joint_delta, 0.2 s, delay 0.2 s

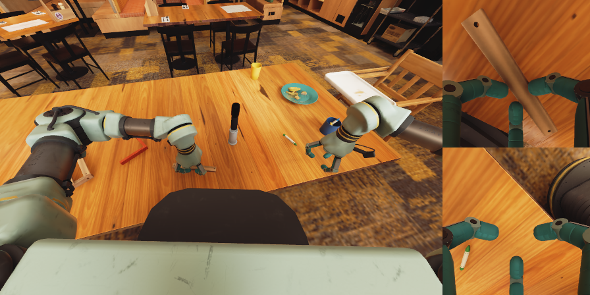R joints 74 71 -82 115 -130 103 73, 406 -380 92, 0 1 -100, -49 87 1, 46, tips 0 -31 133, 27 16 133, -26 16 132. L joints 76 35 -94 125 -139 104 52, 377 118 54, 0 -1 -100, 99 -10 0, 25, tips 0 24 133, 16 -10 132, -16 -10 132. Torso joints 330. Base. Camera 99 0 595, 59 1 -81, 2 -100 0

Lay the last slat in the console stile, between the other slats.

R500500500500500500500501t500501499i500500500m499500500 L522684469516539430288485t500495497i499503499m500504499 B500500500
